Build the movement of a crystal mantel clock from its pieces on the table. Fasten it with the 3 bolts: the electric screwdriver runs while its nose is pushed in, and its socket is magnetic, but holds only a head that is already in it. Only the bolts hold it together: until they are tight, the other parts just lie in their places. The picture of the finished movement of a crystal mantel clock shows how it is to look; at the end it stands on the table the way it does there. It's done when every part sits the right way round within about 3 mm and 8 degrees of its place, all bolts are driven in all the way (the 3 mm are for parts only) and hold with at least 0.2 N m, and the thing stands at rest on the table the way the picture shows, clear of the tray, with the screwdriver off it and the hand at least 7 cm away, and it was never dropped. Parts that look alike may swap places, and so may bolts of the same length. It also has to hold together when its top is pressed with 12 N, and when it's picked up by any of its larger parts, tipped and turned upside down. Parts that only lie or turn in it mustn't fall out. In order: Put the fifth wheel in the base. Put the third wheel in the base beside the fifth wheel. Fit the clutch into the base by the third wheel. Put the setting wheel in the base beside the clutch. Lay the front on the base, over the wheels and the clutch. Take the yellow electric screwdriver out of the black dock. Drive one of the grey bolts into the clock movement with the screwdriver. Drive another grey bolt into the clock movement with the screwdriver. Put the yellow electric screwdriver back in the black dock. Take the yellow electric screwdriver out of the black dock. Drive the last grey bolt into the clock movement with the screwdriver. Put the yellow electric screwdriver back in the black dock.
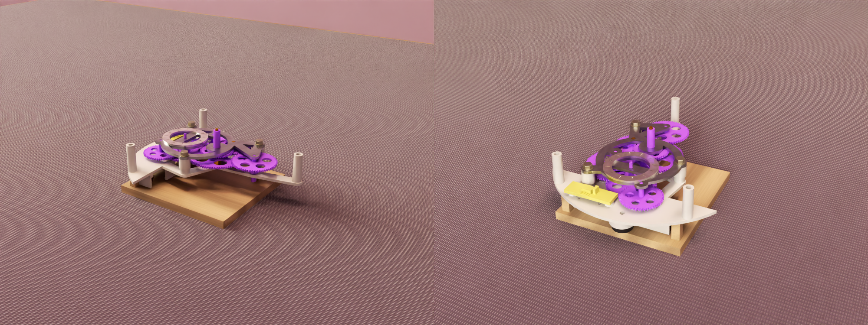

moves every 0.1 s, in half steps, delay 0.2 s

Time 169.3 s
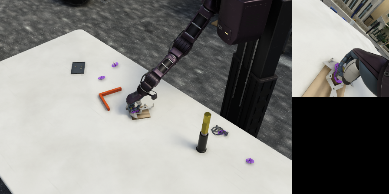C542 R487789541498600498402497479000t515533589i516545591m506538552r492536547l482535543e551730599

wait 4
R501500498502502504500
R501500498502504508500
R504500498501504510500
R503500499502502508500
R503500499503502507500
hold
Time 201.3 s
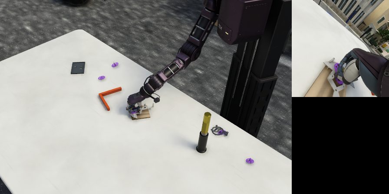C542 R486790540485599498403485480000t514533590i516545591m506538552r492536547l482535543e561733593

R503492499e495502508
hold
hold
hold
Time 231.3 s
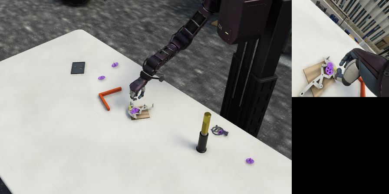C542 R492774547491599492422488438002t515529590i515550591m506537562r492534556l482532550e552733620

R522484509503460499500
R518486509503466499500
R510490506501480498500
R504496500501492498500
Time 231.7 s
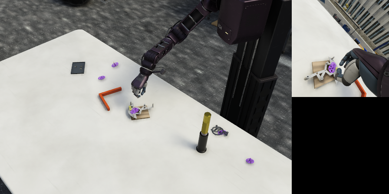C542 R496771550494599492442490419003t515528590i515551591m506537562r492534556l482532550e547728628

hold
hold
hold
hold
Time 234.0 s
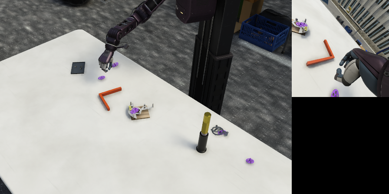C542 R449770603495600492449491414003t515528590i515551591m506537562r492534556l482532550e497726682

B511476500
B507485500
hold
hold
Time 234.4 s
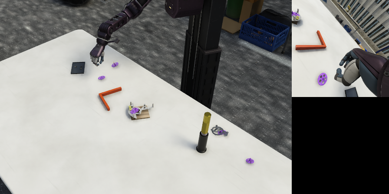C542 R437770616495600492449491414003t515528590i515551591m506537562r492534556l482532550e486726695

hold
hold
hold
hold
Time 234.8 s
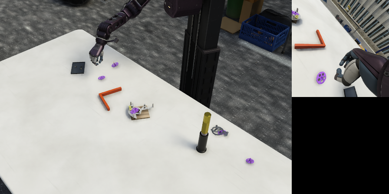C542 R437770616495600492449491414003t515528590i515551591m506537562r492534556l482532550e485726696

hold
hold
hold
hold
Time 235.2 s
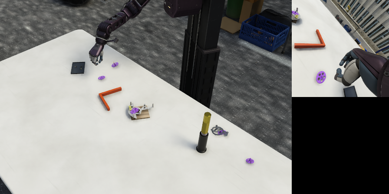C542 R437770617495600492449491414003t515528590i515551591m506537562r492534556l482532550e485726696

hold
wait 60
R499508502498500496500
R494522506493502489500
R490536513487502480500
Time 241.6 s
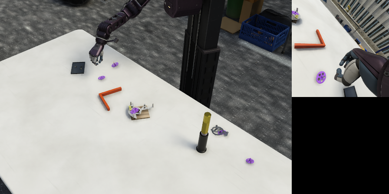C542 R437770617495600492449491414003t515528590i515551591m506537562r492534556l482532550e485726696

R486546515483502475500
R486548515484504476500
R489548510488504481500
R494544506493502489500
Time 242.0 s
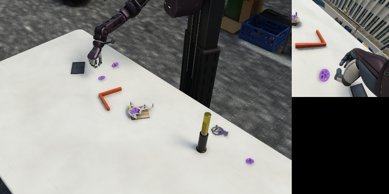C542 R435778619509598483447490416003t515528590i515551591m506537562r492534556l482532550e484726696

R498538503496500495500
R502532501
R502526501
R503518499
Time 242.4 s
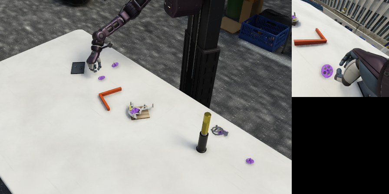C542 R433786620516596478445490417003t515528590i515551591m506537562r492534556l482532550e484726692

hold
hold
hold
hold
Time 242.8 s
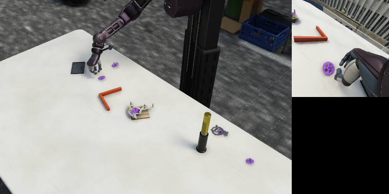C542 R434789620516596478445490417003t515528590i515551591m506537562r492534556l482532550e485727690

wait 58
R510504495
R524512489499502502500
R528520485
R526522485
R516522489
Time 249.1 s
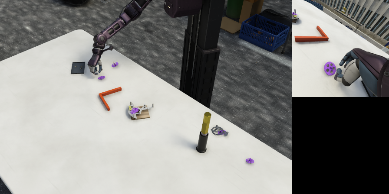C542 R435790619516596478445490417003t515528590i515551591m506537562r492534556l482532550e486728690

R511518493498500499500
R505510496
hold
R501500498
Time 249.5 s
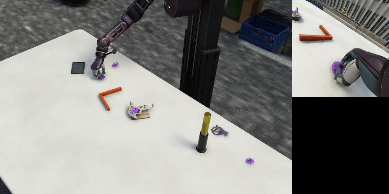C542 R439794617515596477445489417003t515528590i515551591m506537562r492534556l482532550e488730688

hold
hold
hold
hold
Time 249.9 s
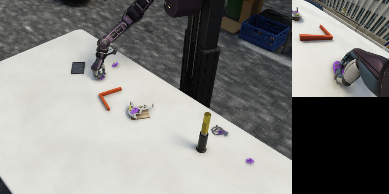C542 R439795617516596477444489418003t515528590i515551591m506537562r492534556l482532550e488730688

hold
Rt500505500i500495500
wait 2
Rt500501500i500497500
Rt500500499i500498499m499500499r500500499
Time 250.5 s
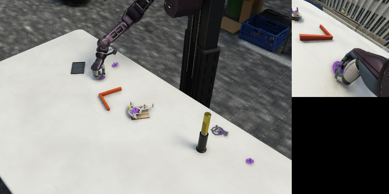C542 R439795617516596477444489418000t514532590i515547592m506537562r492534556l482532550e488730688

Rm500500498r500500498l500501499
Rt500502499i500498499l500500498
Rm500500498r500500498
Rl500500498
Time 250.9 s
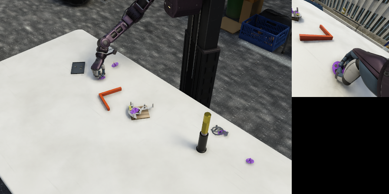C542 R439795617516596477444489418000t514531590i516546592m505537561r492534554l482533549e488730688

hold
Rm500500499r500500499
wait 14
Rt501502499
hold
hold
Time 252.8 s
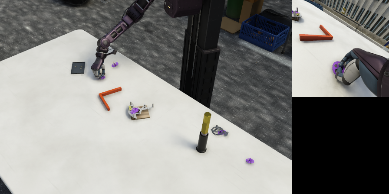C542 R439795617516596477444489418000t514531590i516546592m505537559r492534552l482533547e488730688

hold
hold
hold
hold
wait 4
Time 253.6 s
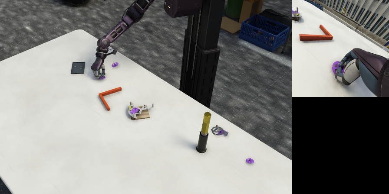C542 R439795617516596477444489418000t515531590i516546592m505537559r492534552l482533547e488730688

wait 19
Rt500501500
hold
hold
Rt500502499
hold
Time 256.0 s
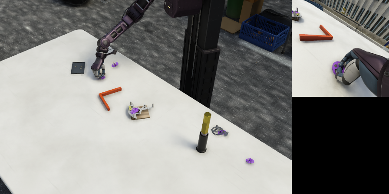C542 R439795617516596477444489418000t515531590i516546592m505537559r492534552l482533547e488730688

hold
hold
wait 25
R503492499
R503480499
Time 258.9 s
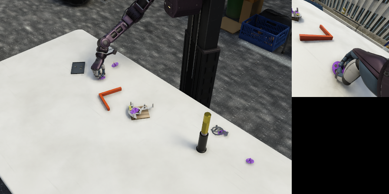C542 R439795617516596477444489418000t515531590i516546592m505537559r492534552l482533547e488730688

R500466500502502501500
R500458500501506503500
R502460504502510504500
R502470508504514505500
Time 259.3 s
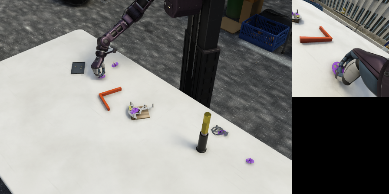C542 R439792617515596477444489418000t514531590i516546592m505537559r492534552l482533547e488730690

R501478510504516505500
R501484510504518505500
R503486511504518505500
R501486510503518507500
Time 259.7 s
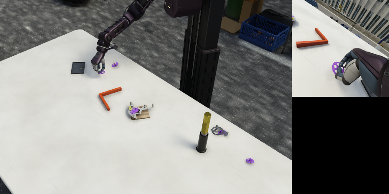C542 R439785619510597478438489423000t514531590i516546592m505537559r492534552l482533547e490730695

R503486511503518507500
R501484510504518505500e520508510
R501484510504518505500
R501486510506518506500
